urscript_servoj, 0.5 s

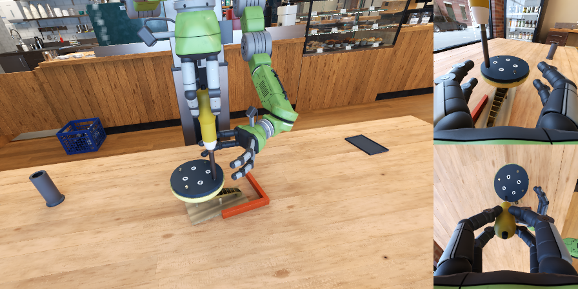R joints -17 29 58 13 43 -124 -112, 617 -32 297, 0 0 -100, -99 12 0, 8, tips 19 -12 145, 18 12 144, -18 11 144, -18 -12 144. L joints 2 1 20 42 118 -73 -8, 555 -9 134, 49 -86 -11, -87 -50 0, 110, tips 19 63 147, 18 -63 147, -18 -62 147, -18 62 147. Torso joints 820. Base. Camera 971 -53 437, -84 8 -53, 14 99 -7
servoj([-0.2984, 0.5146, 1.0171, 0.2211, 0.7582, -2.1673, -1.9607]) # right
rq_move(238) # right
set_thumb([0.019, -0.012, 0.145]) # right
set_index([0.018, 0.012, 0.144]) # right
set_middle([-0.018, 0.011, 0.144]) # right
set_ring([-0.018, -0.012, 0.144]) # right
servoj([0.0300, 0.0117, 0.3526, 0.7294, 2.0676, -1.2755, -0.1317]) # left
rq_move(33) # left
set_thumb([0.019, 0.063, 0.147]) # left
set_index([0.018, -0.063, 0.147]) # left
set_middle([-0.018, -0.062, 0.147]) # left
set_ring([-0.018, 0.062, 0.147]) # left
set_torso([0.820])
set_base([0.000, 0.000, 0.0000])

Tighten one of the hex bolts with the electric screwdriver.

servoj([-0.2971, 0.5413, 0.9728, 0.2203, 0.7431, -2.1468, -1.9738]) # right
rq_move(255) # right
set_thumb([0.017, -0.001, 0.140]) # right
set_index([0.024, -0.009, 0.133]) # right
set_middle([-0.011, -0.007, 0.136]) # right
set_ring([-0.012, 0.012, 0.130]) # right
servoj([0.0298, 0.0144, 0.3516, 0.7271, 2.0670, -1.2748, -0.1316]) # left
rq_move(34) # left
set_middle([-0.018, -0.063, 0.147]) # left
set_ring([-0.018, 0.063, 0.147]) # left
set_base([0.000, 0.000, -0.0001])
